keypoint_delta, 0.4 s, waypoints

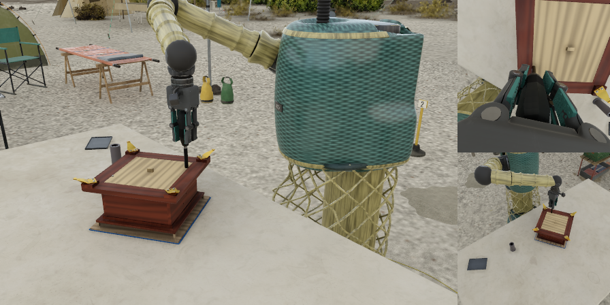R -135 415 1180, 0 100 -1, -87 0 50, 29. Base. Camera 661, 0 37 93, 100 1 0

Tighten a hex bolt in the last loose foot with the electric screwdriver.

R500498499474500515525500486 B500500500
